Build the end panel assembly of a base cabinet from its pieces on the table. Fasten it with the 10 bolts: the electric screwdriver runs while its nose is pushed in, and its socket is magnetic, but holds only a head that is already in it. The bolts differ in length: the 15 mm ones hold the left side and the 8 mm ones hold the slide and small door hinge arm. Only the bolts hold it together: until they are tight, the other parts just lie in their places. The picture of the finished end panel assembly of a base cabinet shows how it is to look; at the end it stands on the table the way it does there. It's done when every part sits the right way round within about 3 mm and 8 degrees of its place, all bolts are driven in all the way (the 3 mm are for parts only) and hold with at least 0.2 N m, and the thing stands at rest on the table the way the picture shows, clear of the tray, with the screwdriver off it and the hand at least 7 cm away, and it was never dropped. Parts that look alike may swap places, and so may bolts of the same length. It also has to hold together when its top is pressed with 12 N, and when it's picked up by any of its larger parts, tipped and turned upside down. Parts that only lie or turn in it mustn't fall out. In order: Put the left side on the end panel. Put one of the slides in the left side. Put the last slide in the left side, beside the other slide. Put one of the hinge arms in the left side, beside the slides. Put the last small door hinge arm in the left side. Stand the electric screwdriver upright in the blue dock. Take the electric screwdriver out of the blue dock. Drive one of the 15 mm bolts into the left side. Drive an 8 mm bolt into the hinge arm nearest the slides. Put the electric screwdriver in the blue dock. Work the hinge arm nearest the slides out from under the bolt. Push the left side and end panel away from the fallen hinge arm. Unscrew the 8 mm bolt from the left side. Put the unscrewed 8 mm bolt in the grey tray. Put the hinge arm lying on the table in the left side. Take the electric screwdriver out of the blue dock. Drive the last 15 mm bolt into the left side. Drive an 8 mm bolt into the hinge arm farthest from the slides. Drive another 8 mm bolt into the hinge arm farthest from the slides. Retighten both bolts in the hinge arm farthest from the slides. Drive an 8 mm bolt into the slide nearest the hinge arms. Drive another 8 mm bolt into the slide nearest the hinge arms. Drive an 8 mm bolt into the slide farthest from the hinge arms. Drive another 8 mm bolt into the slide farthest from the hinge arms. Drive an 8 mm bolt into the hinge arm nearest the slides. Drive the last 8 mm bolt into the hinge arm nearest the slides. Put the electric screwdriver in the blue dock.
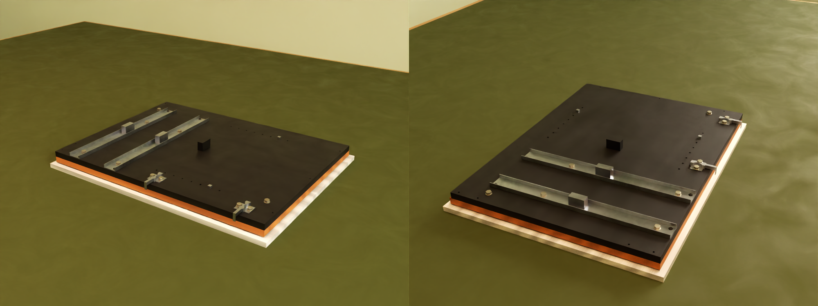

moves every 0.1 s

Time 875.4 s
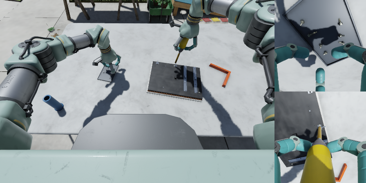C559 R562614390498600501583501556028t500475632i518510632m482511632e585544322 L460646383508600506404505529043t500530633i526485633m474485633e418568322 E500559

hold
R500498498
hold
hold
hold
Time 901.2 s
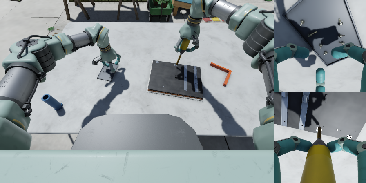C559 R563612387499600499411500546028t500475632i518510632m483511632e590549322 L461643384508600506404505528043t500530633i526485633m474485633e419566322 E500559

Rt501521485i474482475
Rt501521485
Rt501521485
hold
Ri474482474
hold
Rt501521485
R500497499500501499500t501521485i474482475
R499497502500504499500t501521485
R497497505500508499500t501521485
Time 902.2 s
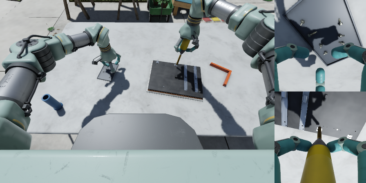C559 R560611388500600499412500547028t500475632i518510632m483511632e586548322 L458642384508600506404505528043t500530633i526485633m474485633e415565323 E500559

R496497508501512500500i474482474
R495496510501513500500
R497496507501511500500
R498496504t501521485i474482475
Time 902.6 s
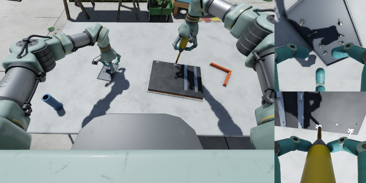C559 R562612390500600500417500556028t500475632i518510632m483511632e585549323 L461643384507600506404505528043t500530633i526485633m474485633e419566322 E500559

Rt501521485
Rt501521485
Ri474482474
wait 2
Rt501521485i474482475
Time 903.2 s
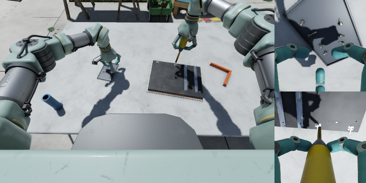C559 R562612391500600500420500560028t500475632i518510632m483511632e585549324 L461643384508600506404505528043t500530633i526485633m474485633e419566322 E500559

Rt501521485
Rt501521485
Ri474482474
hold
hold
Rt501521485i474482475
Rt501521485
Rt501521485
Ri474482474
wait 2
Rt501521485i474482475
Rt501521485
Rm521486482
Ri474482474
hold
Rt501521485
Rt501521485
Rt501521485
Rt501521485
Rt501521485
Rt501521485
Rt501521485
Rt501521485
Rt501521485
Rt501521485
Rt501521485
Rt501521485
Rt501521485
Rt501521485
R500499498t501521485
R500501498t501521485
R500503499499500500500t501521485
R499505499t501521485
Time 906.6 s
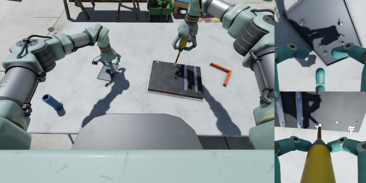C559 R559611392500600500420500560028t500475632i518510632m482510632e581549324 L458642384508600506404505528043t500530633i526485633m474485633e415565323 E500559

R499505499t501521485
R499506498499500500500t501521485
R499505498t501521485
R499505498t501521485
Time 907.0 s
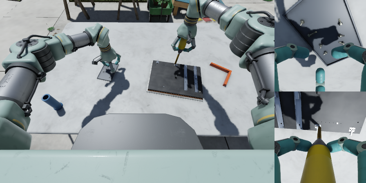C559 R562615392500600498420501559028t500475632i518510632m482510632e583551324 L461643384508600506404505528043t500530633i526485633m474485633e419566322 E500559

R499504499t501521485
R499503499t501521485
R499502498t501521485
R500501498t501521485
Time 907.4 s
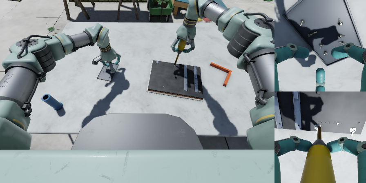C559 R561617392500600498420501560028t500475632i518510632m482510632e582552325 L461643384508600506404506528043t500530633i526485633m474485633e419566322 E500559

R500500497t501521485
Rt501521485m522487482
Rt501521485
Rt501521485
Rt501521485i474482475
Rt501521485
R500497498t501521485
Ri474482474
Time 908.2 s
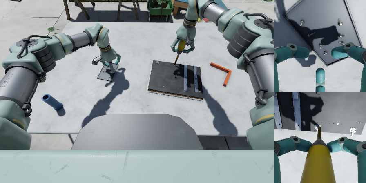C559 R558616392500600498420501560028t500475632i518510632m483511632e579551325 L458642384508600506404506528043t500530633i526485633m474485633e416565323 E500559

Rt501521485
Rt501521485i474482475
Rt501521485
R500498498500494500500t501521485
R500498498500486500500t501521485
R499498498500472500500t501521485
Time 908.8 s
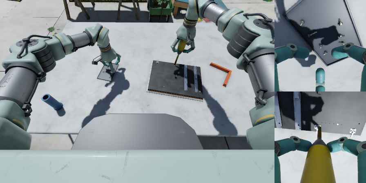C559 R558616392499600498417501556028t500475632i518510632m483510632e578551325 L458642384508600506404506529043t500530633i526485633m474485633e416565323 E500559

R499499498500460500500t501521485
R499499498500450500500t501521485
R499499498500446500500t501521485
R499499497500444500500
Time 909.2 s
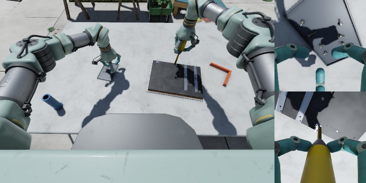C559 R558616393500600498401500514028t500475632i518510632m483511632e577550326 L458642384508600506404506528043t500530633i526485633m474485633e416565323 E500559

R499499497500443499500t501521485
R499499497501442499500t501521485
R500499497501442500500
R500499496501443500500t501521485
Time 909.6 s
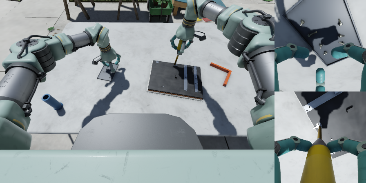C559 R558616392501600498410500456028t500475632i518510632m483511632e578549326 L458642384508600506404506528043t500530633i526485633m474485633e416565323 E500559

R500499496500443500500t501521485
R500499497501443500500t501521485
R501499497501443500500
R501499497501443500500t501521485
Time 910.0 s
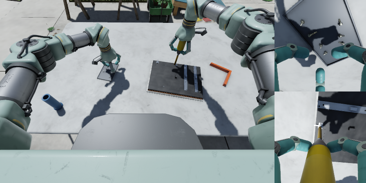C559 R558616392501600499444500417028t500475632i518511632m483511632e579548325 L458642384508600506404506529043t500530633i526485633m474485633e416565323 E500559

R501499497501442500500t501521485
R502499497501442500500t501521485
R502499497501442500500t501521485
R502499497501443500500t501521485
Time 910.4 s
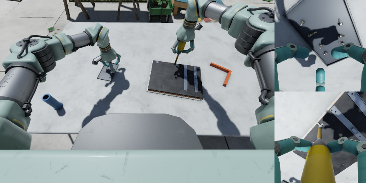C559 R558616392501600500508500400028t500475632i518511632m482511632e581547325 L458642384508600506404506529043t500530633i526485633m474485633e416565323 E500559

R501499498501443499500t501521485
R501499498501443499500t501521485i474482474
R501499499501443499500t501521485
R501499499500443500500t501521485
